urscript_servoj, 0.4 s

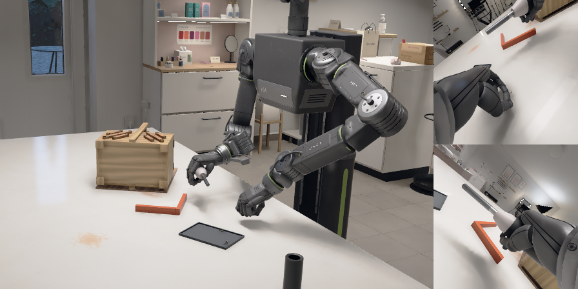R joints 5 9 -60 110 -50 -71 68, 425 38 66, 51 4 -86, 86 -4 50, 0, tips 13 39 102, 17 47 104, 5 28 97, -11 39 103, -24 40 91. L joints 54 76 -108 125 1 -28 86, 339 223 10, -6 -21 -98, -95 32 -1, 0, tips 15 -34 90, 16 -44 91, 6 -38 53, -8 -36 47, -18 -35 42. Torso joints 729. Base. Camera 1152 1484 622, -47 -84 -26, -88 48 4
servoj([0.0857, 0.1511, -1.0401, 1.9138, -0.8794, -1.2354, 1.1865]) # right
rq_move(255) # right
set_thumb([0.013, 0.039, 0.102]) # right
set_index([0.017, 0.047, 0.104]) # right
set_middle([0.005, 0.028, 0.097]) # right
set_ring([-0.011, 0.039, 0.103]) # right
set_little([-0.024, 0.040, 0.091]) # right
servoj([0.9367, 1.3206, -1.8850, 2.1868, 0.0213, -0.4864, 1.5028]) # left
rq_move(255) # left
set_thumb([0.015, -0.034, 0.090]) # left
set_index([0.016, -0.044, 0.091]) # left
set_middle([0.006, -0.038, 0.053]) # left
set_ring([-0.008, -0.036, 0.047]) # left
set_little([-0.018, -0.035, 0.042]) # left
set_torso([0.729])
set_base([0.000, 0.000, 0.0000])

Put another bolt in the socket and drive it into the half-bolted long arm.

servoj([0.0855, 0.1387, -1.0672, 1.8755, -0.9774, -1.2245, 1.2359]) # right
set_thumb([0.011, 0.050, 0.098]) # right
set_index([0.017, 0.038, 0.102]) # right
set_middle([0.005, 0.027, 0.097]) # right
set_little([-0.024, 0.039, 0.091]) # right
servoj([1.0183, 1.3181, -1.8985, 2.1863, 0.1547, -0.4855, 1.4130]) # left
set_thumb([0.016, -0.037, 0.088]) # left
set_index([0.016, -0.040, 0.089]) # left
set_middle([0.006, -0.037, 0.053]) # left
set_little([-0.018, -0.035, 0.043]) # left
